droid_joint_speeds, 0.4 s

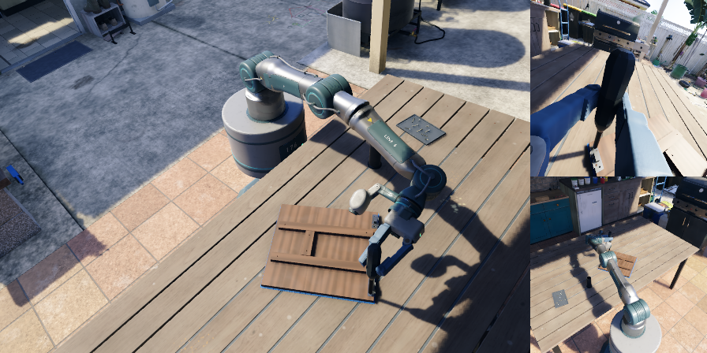R joints 11 71 35 -76 77 -77, 786 -379 933, -2 -96 -30, -100 2 1, 29. Torso joints 58. Base. Camera 1053 -800 1770, -57 40 -72, 69 71 -15

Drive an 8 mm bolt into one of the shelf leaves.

[0.00, 0.01, 0.00, 0.00, 0.00, 0.01, 1.00, 0.000, 0.000, 0.000, 0.000]
